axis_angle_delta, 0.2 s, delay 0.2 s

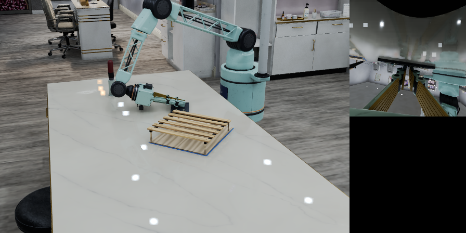R 524 340 29, -94 21 -26, -22 -98 0, 11. Base. Camera 1115 2313 786, -25 -89 -38, -96 28 -1

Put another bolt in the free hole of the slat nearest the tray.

position: 0.1 -0.1 -0.6; rotation: 0.00 -0.94 0.33 0.2
